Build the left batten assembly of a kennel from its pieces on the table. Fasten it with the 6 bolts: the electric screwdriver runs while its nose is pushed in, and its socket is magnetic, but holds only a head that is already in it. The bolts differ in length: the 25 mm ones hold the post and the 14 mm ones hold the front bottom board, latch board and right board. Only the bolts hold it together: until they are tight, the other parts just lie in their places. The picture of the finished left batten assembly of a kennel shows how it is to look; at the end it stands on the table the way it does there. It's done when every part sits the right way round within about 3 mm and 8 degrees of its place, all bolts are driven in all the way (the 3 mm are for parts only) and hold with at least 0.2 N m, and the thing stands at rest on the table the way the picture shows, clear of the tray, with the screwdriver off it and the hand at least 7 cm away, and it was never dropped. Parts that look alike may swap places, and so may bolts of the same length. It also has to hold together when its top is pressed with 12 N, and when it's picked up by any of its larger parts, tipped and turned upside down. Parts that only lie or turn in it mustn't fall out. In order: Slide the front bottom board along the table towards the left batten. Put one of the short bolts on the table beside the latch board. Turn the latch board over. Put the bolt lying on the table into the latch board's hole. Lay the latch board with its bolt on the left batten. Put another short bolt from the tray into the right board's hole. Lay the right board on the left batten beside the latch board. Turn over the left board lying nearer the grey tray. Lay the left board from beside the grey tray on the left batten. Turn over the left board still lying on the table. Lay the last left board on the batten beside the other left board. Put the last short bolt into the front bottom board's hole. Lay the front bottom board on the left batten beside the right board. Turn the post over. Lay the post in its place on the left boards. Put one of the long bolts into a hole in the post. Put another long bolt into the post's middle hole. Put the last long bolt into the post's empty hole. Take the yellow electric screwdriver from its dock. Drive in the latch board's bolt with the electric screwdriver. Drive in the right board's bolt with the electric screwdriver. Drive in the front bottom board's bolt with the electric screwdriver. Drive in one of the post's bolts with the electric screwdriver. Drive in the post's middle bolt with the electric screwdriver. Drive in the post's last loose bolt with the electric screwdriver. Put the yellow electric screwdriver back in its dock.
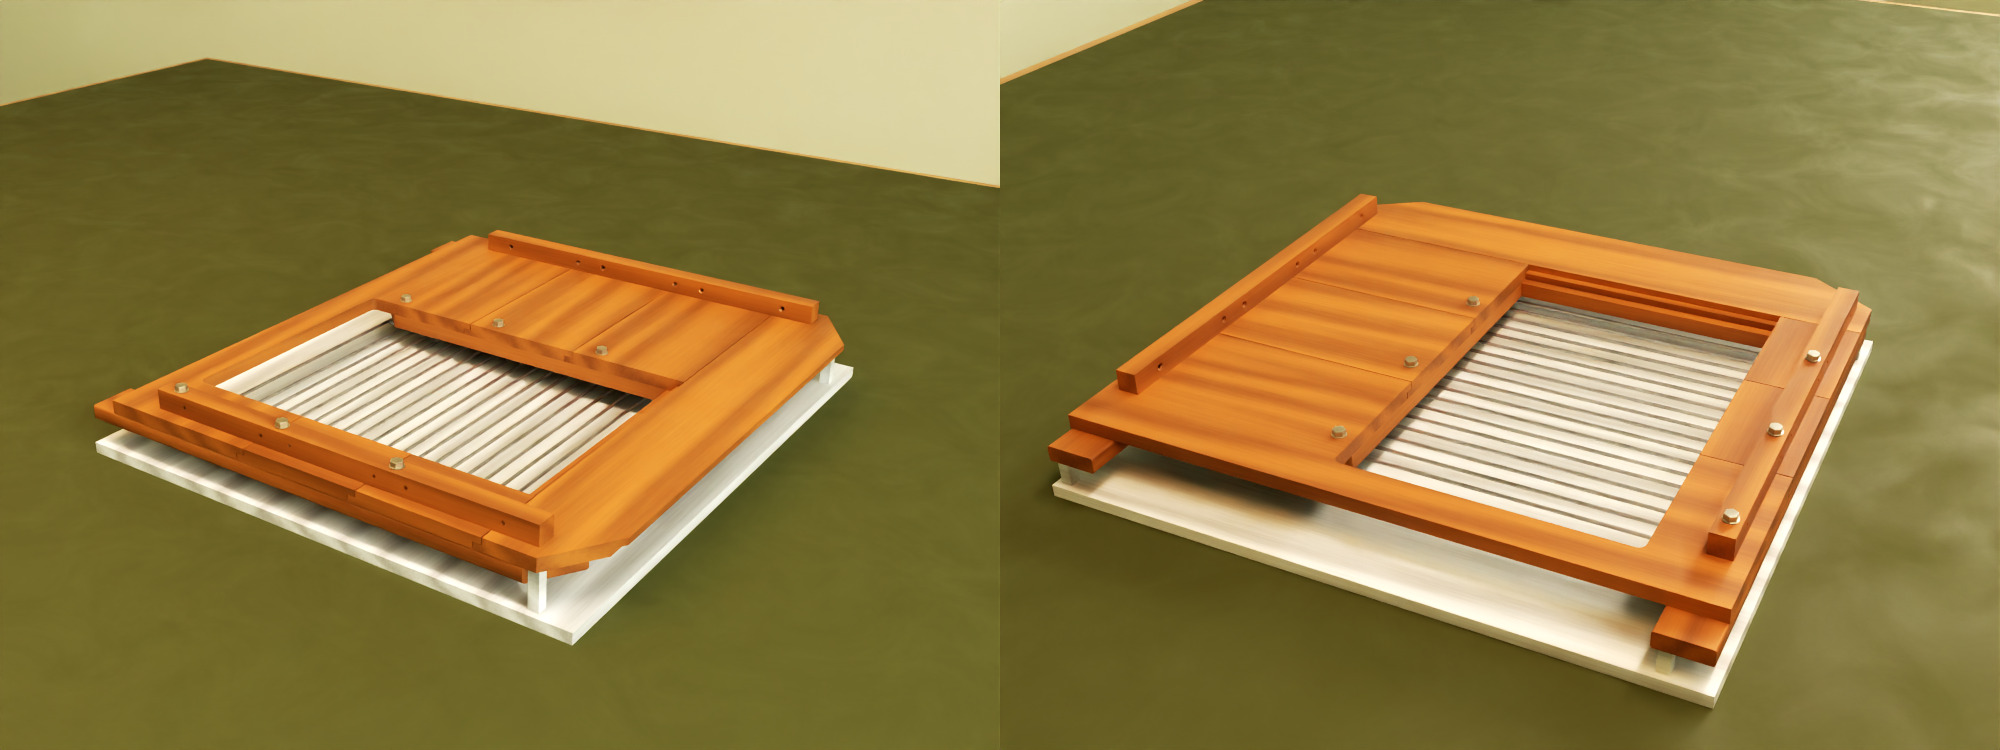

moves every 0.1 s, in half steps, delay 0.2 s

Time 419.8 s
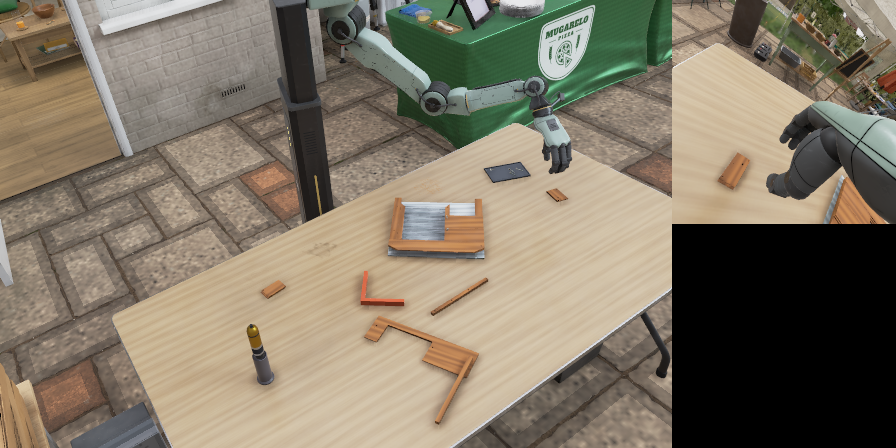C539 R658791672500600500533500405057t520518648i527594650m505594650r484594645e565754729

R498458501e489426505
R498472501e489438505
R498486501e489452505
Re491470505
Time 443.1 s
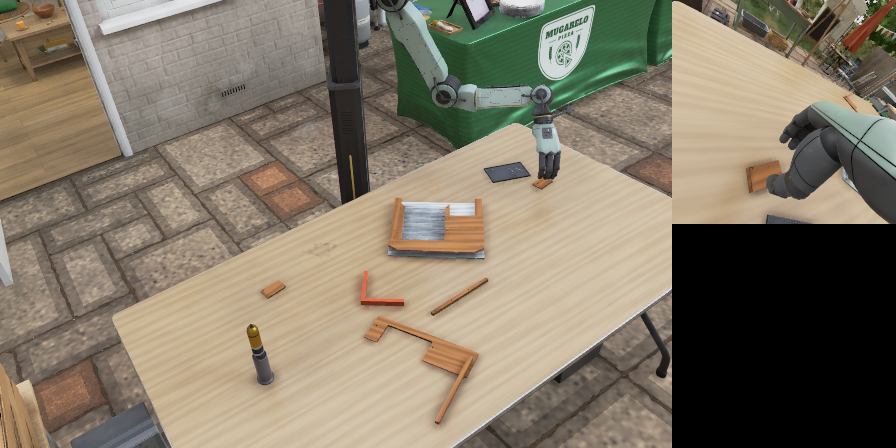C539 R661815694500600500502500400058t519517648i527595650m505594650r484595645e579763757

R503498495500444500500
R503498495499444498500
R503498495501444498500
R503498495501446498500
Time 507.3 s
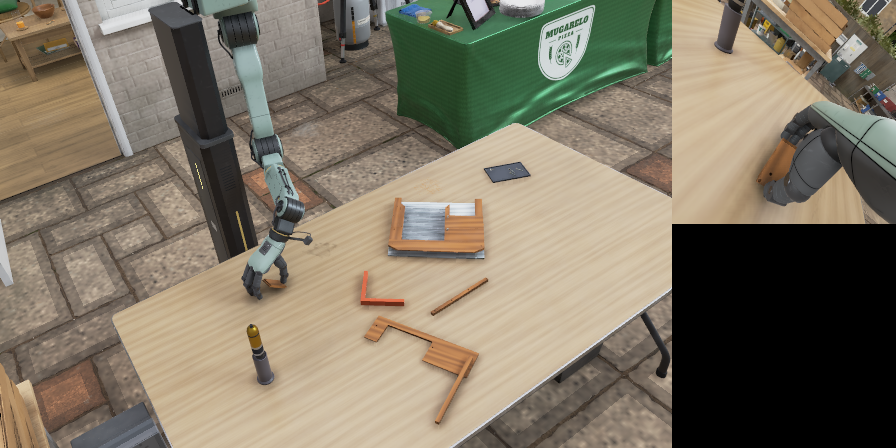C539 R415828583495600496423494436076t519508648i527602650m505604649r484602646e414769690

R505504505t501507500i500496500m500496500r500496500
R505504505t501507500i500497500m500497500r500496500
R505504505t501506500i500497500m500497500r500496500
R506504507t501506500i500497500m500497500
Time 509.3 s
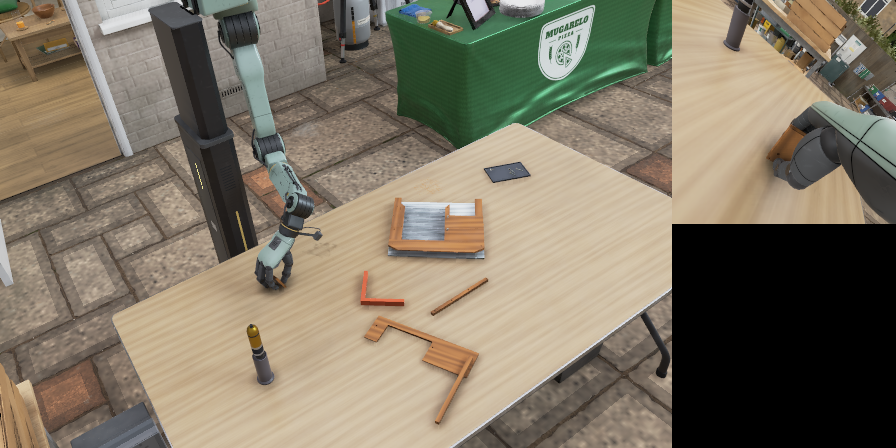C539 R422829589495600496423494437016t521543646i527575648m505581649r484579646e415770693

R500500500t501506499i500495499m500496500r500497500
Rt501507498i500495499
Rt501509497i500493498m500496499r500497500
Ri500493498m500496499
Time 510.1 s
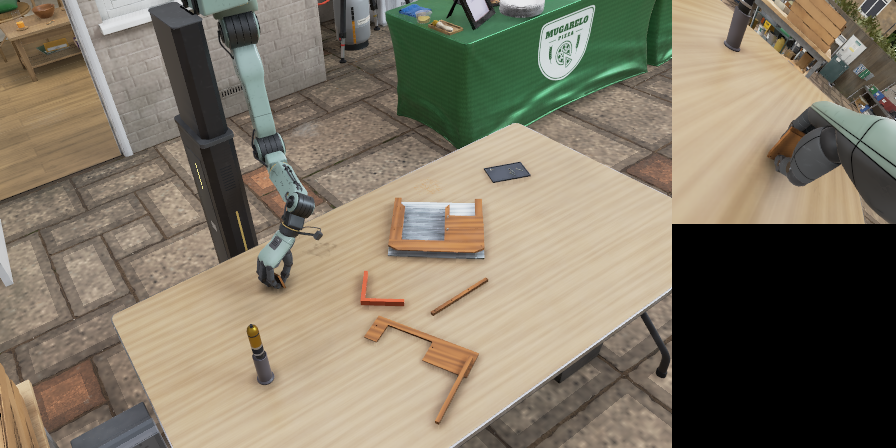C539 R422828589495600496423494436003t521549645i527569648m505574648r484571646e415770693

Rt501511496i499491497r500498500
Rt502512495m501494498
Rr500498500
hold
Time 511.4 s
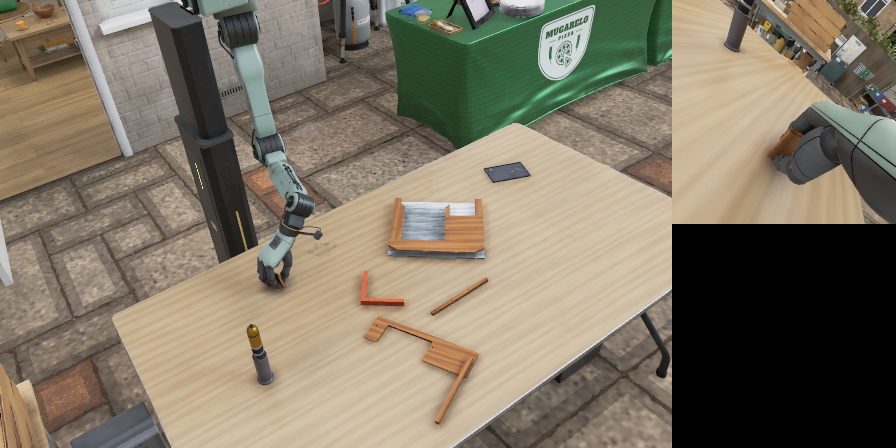C539 R422828589495600496423494436002t521549646i527569649m506573649r484568646e415770694

R482492486486500518500i499489496r500499500
R471494477481500522500
R465498470482500524500
R462500469483500521500
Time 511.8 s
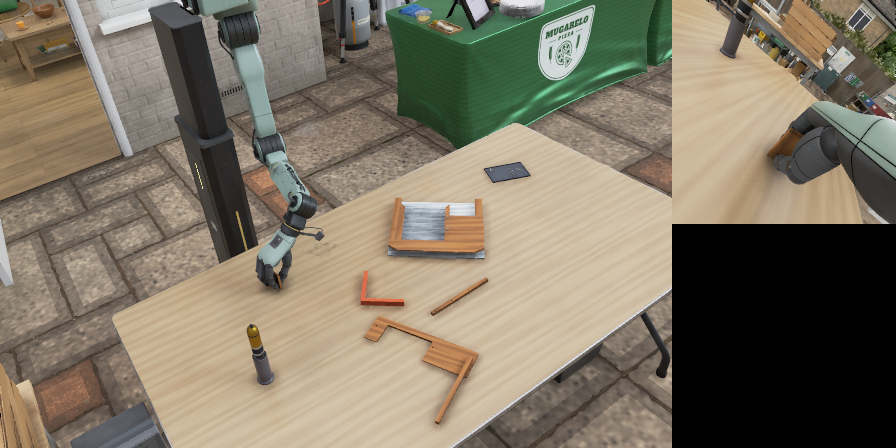C539 R420827587486599490424483437002t521549646i527569649m506572649r484567646e416770694

R471504477488500516500
R482506488492500508500
R490504494t501515494
R498504499501500498500t501513496i500490497m500496499
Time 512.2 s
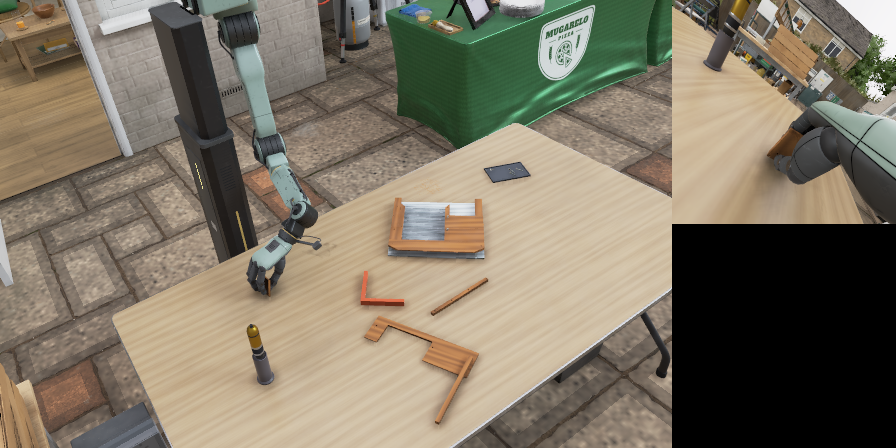C539 R412827580472594478428465440002t521549646i526569649m506571649r484567646e416769693

R501502502506500492500t501510496i500491497m500497499
R501500502509500487500t500507498i500494498m500498500
R502498501512500484500t500502499i500498499m500499499
R503498503514500484500t500501500i500499500
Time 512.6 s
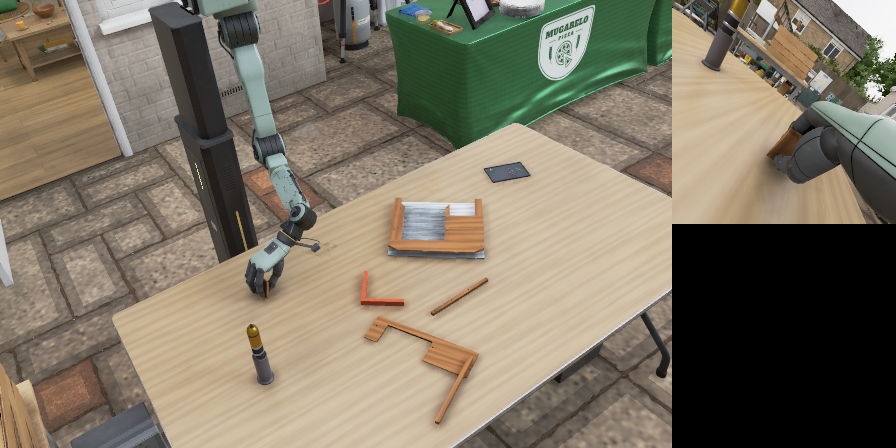C539 R411828580473594479428466440002t521549646i527569649m506571649r484567646e416769692

R503500503514500484500t500500499i500500499m500500499
R502500501514500484500t500501499i500499500
R502500501512500484500t500501499i500500499m500501500r500501500
R505500503509500487500t500499500i500501500m500502500r500503500
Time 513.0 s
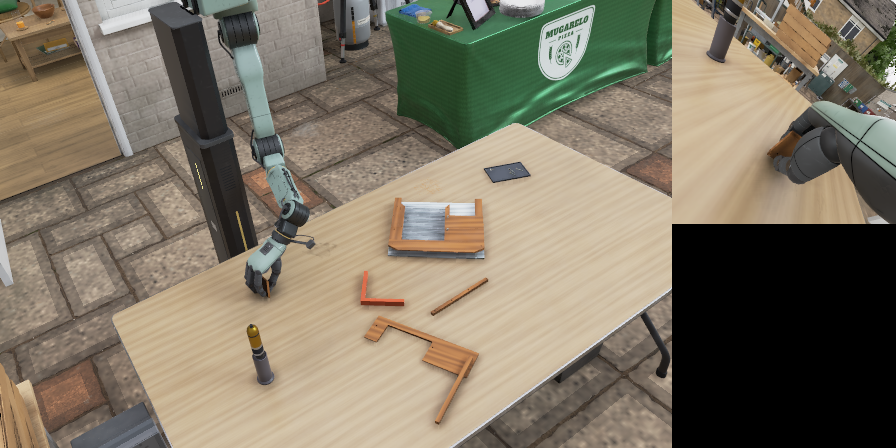C539 R412828581485598488424481437004t521547647i527571649m505571649r484567646e414769691

R505500505508500492500t500494500i500505499m500506500r500506500
R505500505505500495500t500494501i500504500m500503500r500504500
R505500505503500495500t499492502i500506501m500505501r500507500
R505500505503500497500t499493502r500508500
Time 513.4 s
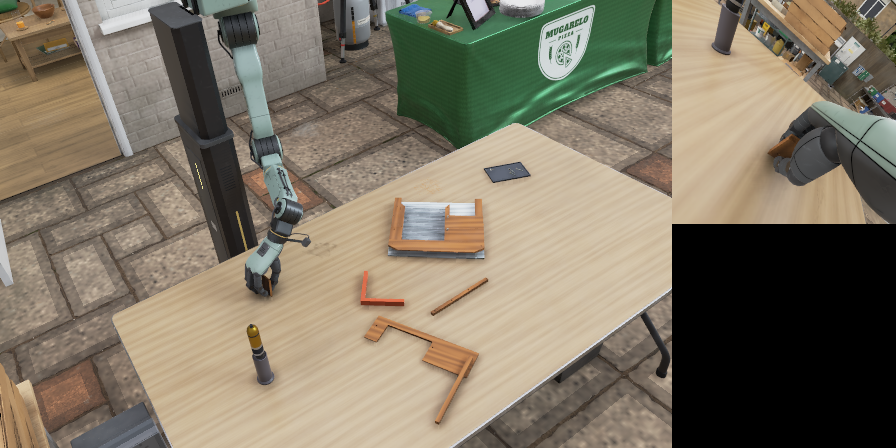C539 R413828581495600496423493436009t521546646i527572649m505574649r484570646e414768689

R505500505501500498500t499490501i500506501m500507501r500510500
R506500507501500498500t499496500i500501500m500502500r500503500
R506500507t500494500i500504500m500504500r500504500
R505500505t500498500i500502500m500501500r500501500
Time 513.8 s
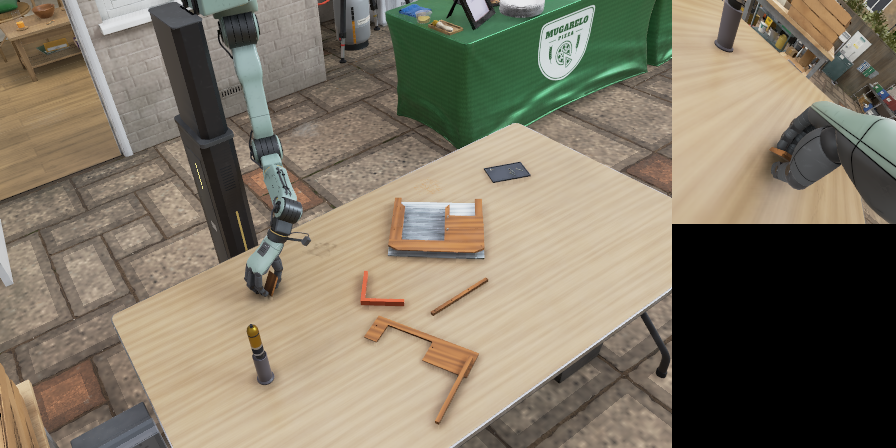C539 R415828582497600498423497436025t520536648i527579650m505580650r484579646e414768689

R505500503t500494500i500505500m500505500r500505500
R505500503t500497500i500502500m500502500r500502500
R505500505t500495500i500505500m500505500r500505500
R505498505i500502500m500502500r500502500
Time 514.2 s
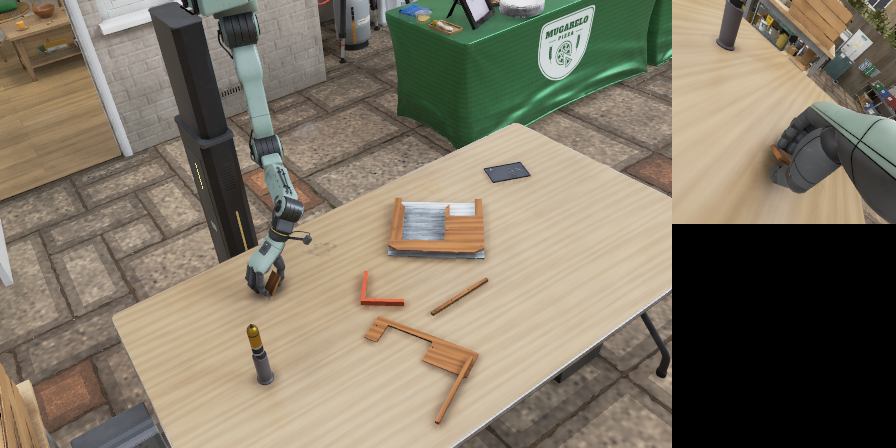C539 R416828584498600499423497436034t519530648i527583650m505584650r484583646e414769689

R507496504t500495501i500505500m500505500r500505500
R505492505t500498501i500502500m500502500r500502500
R500476506t500495500i500505500m500505500r500505500
R494460510t500493500i500507500m500507500r500507500
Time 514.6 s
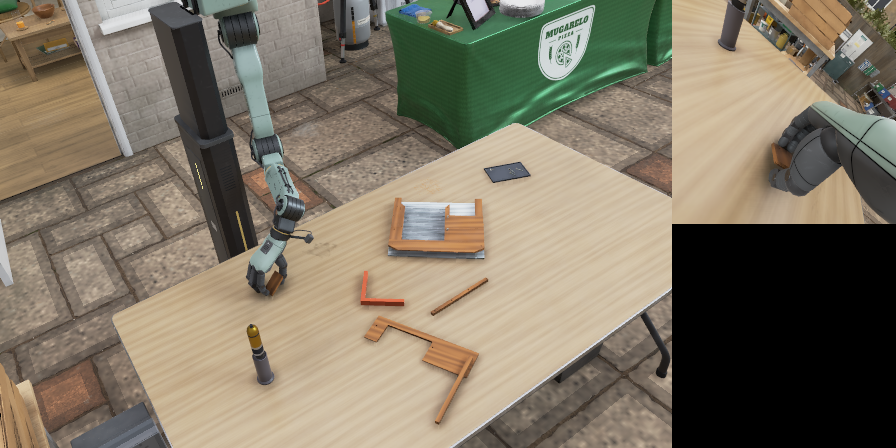C539 R417828585498600498423497436043t519525648i527587650m505588650r484588646e414769690

R481448520t500490500i500509500m500510500r500510500
R467446530502500499500t500489500i500510500m500510500r500510500
R465456531503500497500t500489500i500511500m500510500r500510500
R472472525t500492500m500507500r500508500
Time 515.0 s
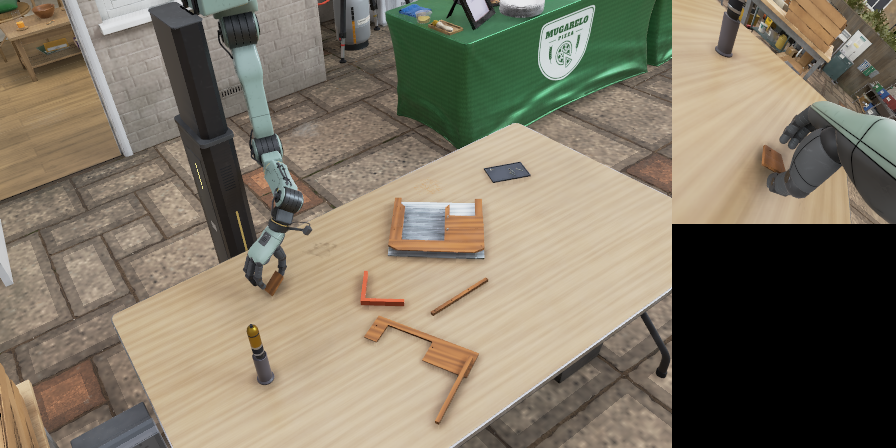C539 R416820587498600498423497436059t519517649i527595650m505597650r484596646e413770693

R485486513
Rm500501500
hold
hold
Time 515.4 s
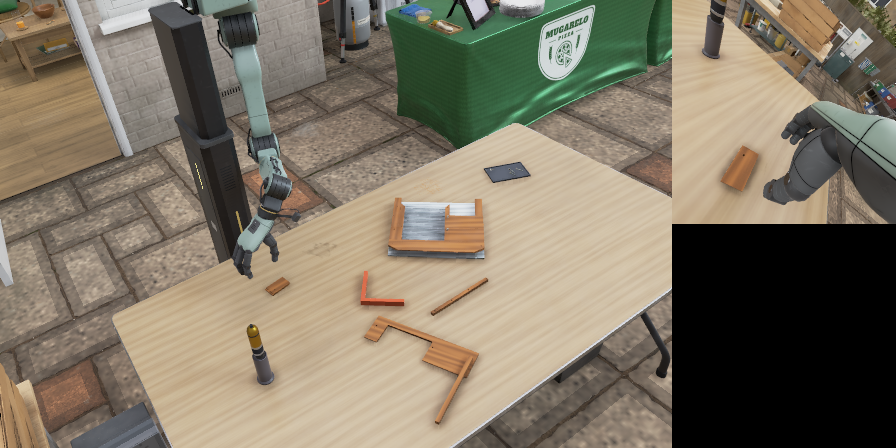C539 R410813592499600499423499436081t519507649i527606650m505607650r484607646e410771698

hold
hold
hold
hold
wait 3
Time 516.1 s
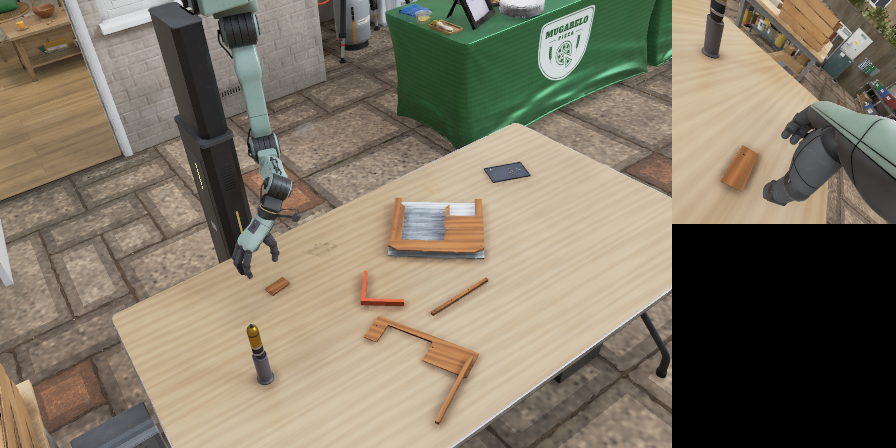C539 R410813592499600500423499436081t519506649i527606650m505607650r484607646e410771697

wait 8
R509504495500498500500t500503500i500496500m500496500r500497500
R523514487500496500500t501502500i500499500m500499500r500494500
R538528479500494500500t501508500i500496500m500498500
R549540474500492500500t501516500i500492500m500496500r500495500
R542542478t501521499i500488500m500493500
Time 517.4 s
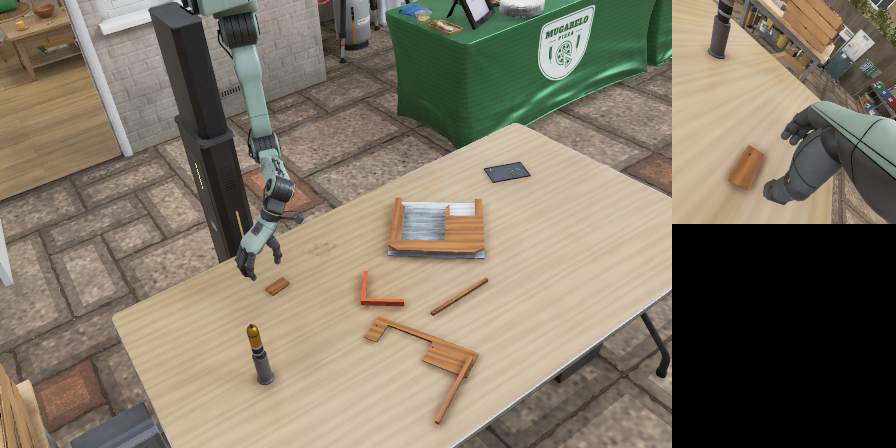C539 R413815590499600500424499435077t519508649i527604650m505605650r484603646e411771696

R524538489498496501500t501519498i500488499m500491499r500495500
R507532496t501516497i500488499m500489499r500495500
R500528500t499491500i500501500m500495500r500495500
R500518500499500498500t498486502m500499501
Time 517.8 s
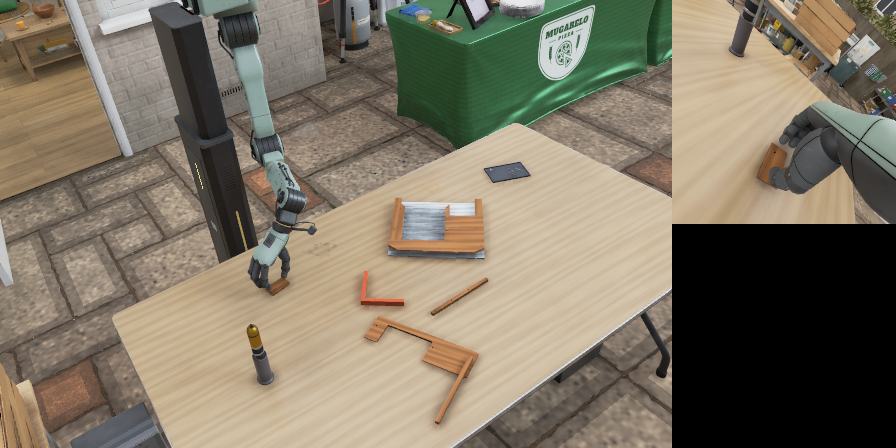C539 R421824586498600500427498432043t521531648i527590649m505596649r484597646e414769692

R500512500
R501508502t500493501
Rt500497500r500499499
Rt500499500i500496500m500496500r500496499
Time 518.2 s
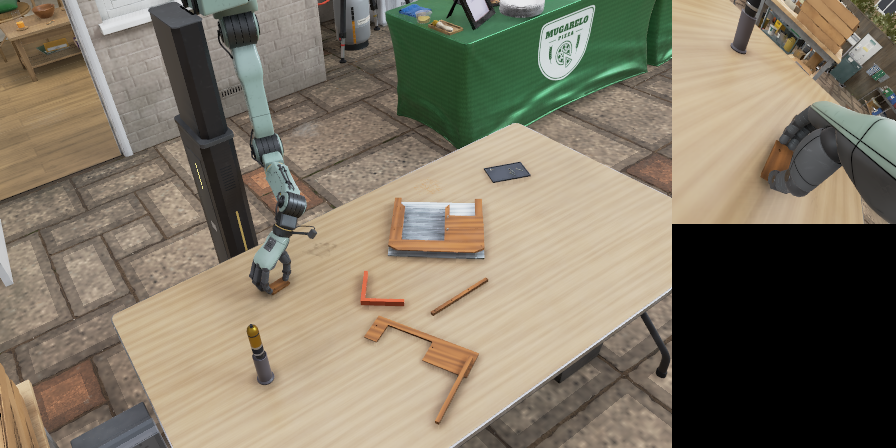C539 R420827586499600499427499432050t519524648i527593650m505593650r484594646e414769692

Rt500505500i500498500m500498500r500495500
Rt501507500i500497500r500497500
Rt501508499m500498499r500497500
Rt501509499i500497500
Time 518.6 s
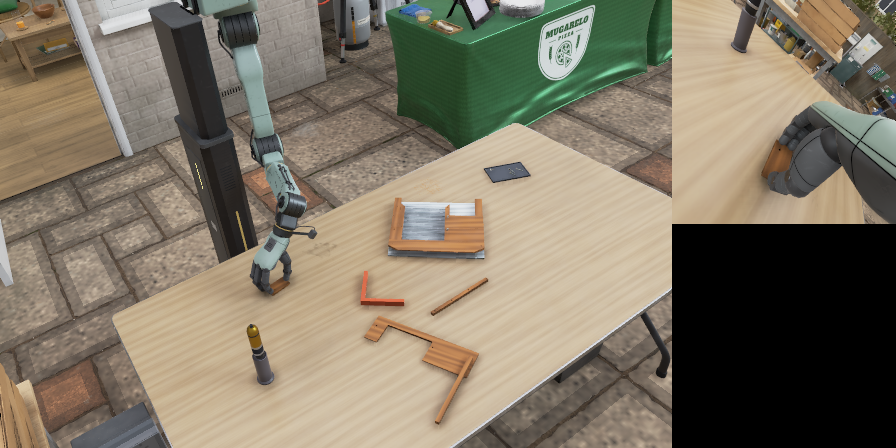C539 R421827586499600499427499432050t519523648i527591650m505592650r484590645e414769692

Rt501509499i500497500m500497500
Rt501510499i500496500m500497500
Rt501511498i500496499
Rt501512498i500496499
Rt501513497m500496499
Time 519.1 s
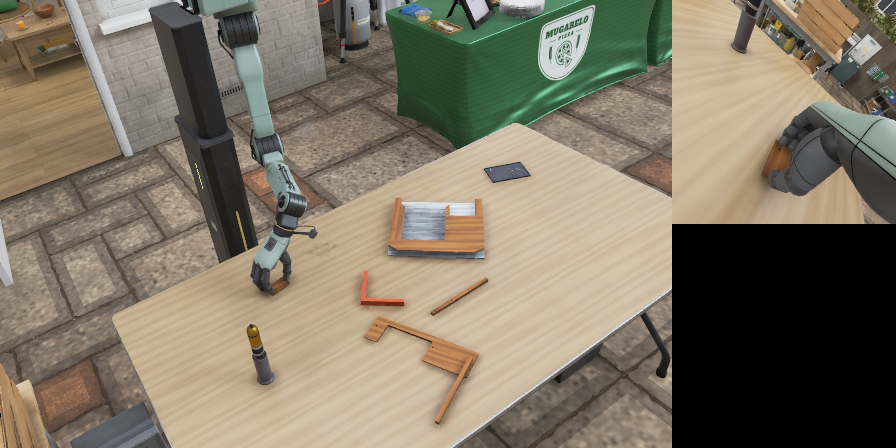C539 R421827587499600499427499432047t519524649i527589650m505592650r484587645e414769692

Rt501514497i500496499
Rt501515497i500495499
Rt501516497m500495499
Rt501517497i500494499
Rt501518496i500493499
Rt502519496m500494499
Rt502520496i500492499
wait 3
R498500501
R498492499
R499476498
R500458500
R501448502
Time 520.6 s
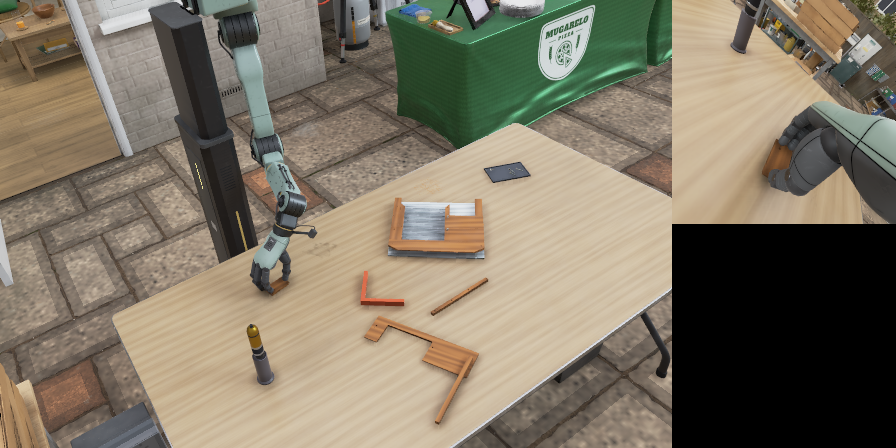C539 R420826586499600499427499432047t519525648i527589650m505593650r484587645e414770693

R500448500
R500460500
R500478500
R500492500
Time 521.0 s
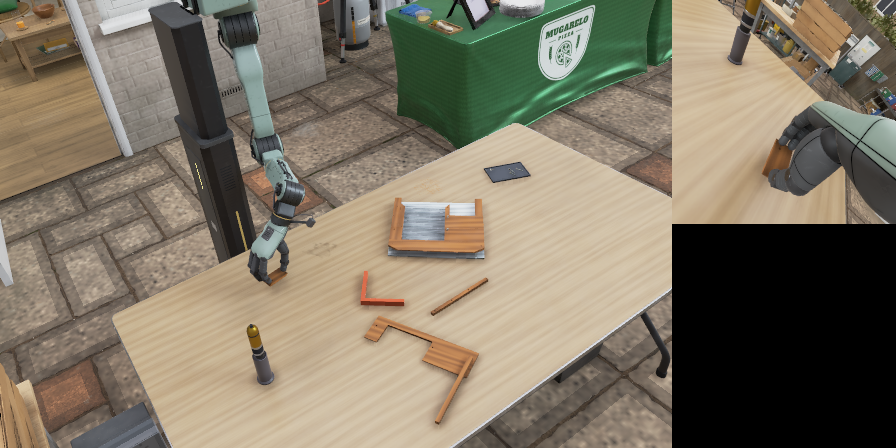C539 R421816587499600499427499432046t519525648i527589650m505593650r484587645e414769692

hold
hold
hold
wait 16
R500498500
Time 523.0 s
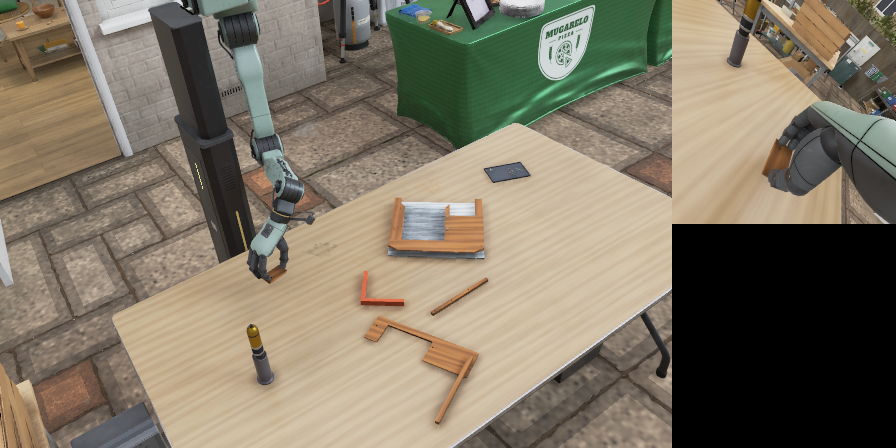C539 R421813587499600499427499432046t519525648i527589650m505593650r484587645e414769692

hold
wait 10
R505500503500496500500
R510498507500488500500
R520494513500478500500
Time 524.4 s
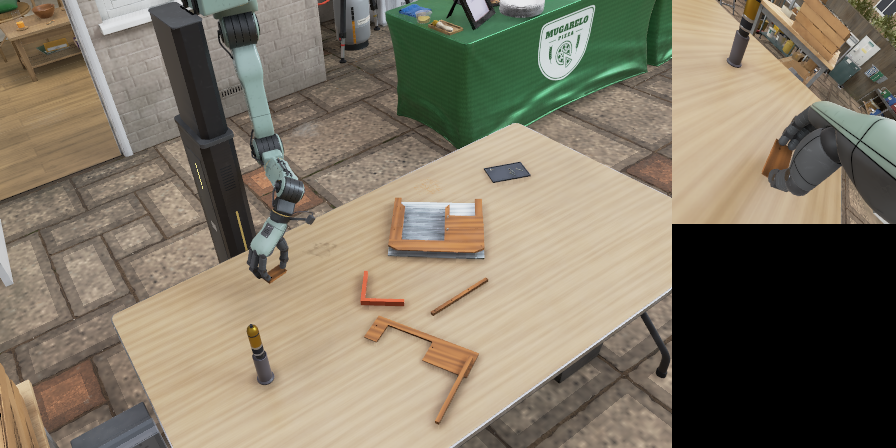C539 R421813587499600499427499431046t519525648i527589650m505593650r484587645e414769692

R530492519500468500500
R540490524500456500500
R547490528499448498500
R548488532501446498500
